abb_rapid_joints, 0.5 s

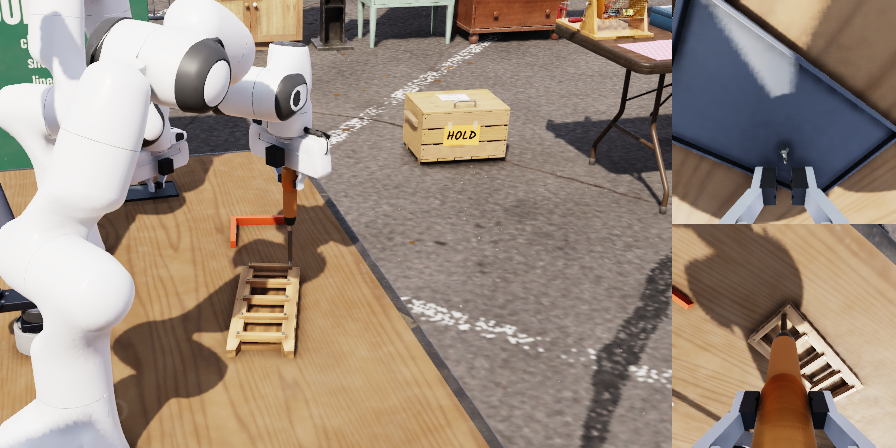R joints 31 26 18 100 -10 55 22, 506 127 232, 1 1 -100, 52 -85 -1, 34. L joints -66 17 7 160 -28 4 -86, 277 642 27, 0 0 -100, 82 58 0, 10. Camera 111 -1511 940, 26 86 -43, 96 -28 2
T_ROB_R: MoveAbsJ [31.3,25.5,18.4,100.1,-9.7,55.0,21.9], vmax, fine, tool0;
T_ROB_R: g_MoveTo 34.2;
T_ROB_L: MoveAbsJ [-65.8,16.6,6.7,160.0,-28.4,4.5,-85.8], vmax, fine, tool0;
T_ROB_L: g_MoveTo 10.0;

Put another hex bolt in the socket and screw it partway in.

T_ROB_R: MoveAbsJ [31.5,26.3,18.2,100.3,-10.0,54.0,22.0], vmax, fine, tool0;
T_ROB_R: g_MoveTo 0.0;
T_ROB_L: MoveAbsJ [-63.4,17.8,4.7,159.6,-26.8,3.5,-80.8], vmax, fine, tool0;
T_ROB_L: g_MoveTo 19.4;
